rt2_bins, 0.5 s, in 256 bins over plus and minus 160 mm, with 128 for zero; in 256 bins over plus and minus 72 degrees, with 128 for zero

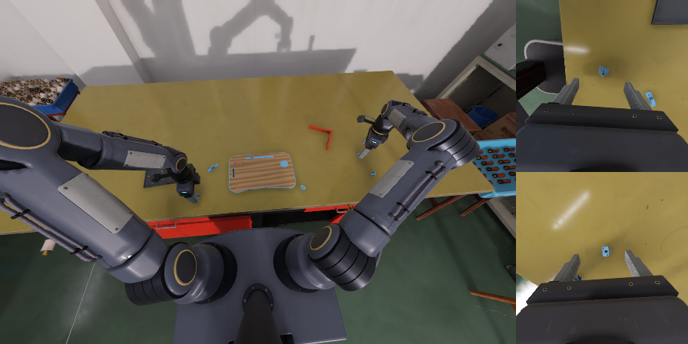R 514 -559 60, 0 0 -100, 84 -55 0, 85. L 362 228 63, 0 0 -100, 100 3 0, 85. Base. Camera 40 -7 717, 51 -4 -86, -9 -100 0

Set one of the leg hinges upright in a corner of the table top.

0 128 128 128 128 128 128 58 130 134 111 128 128 114 149 128 128 128
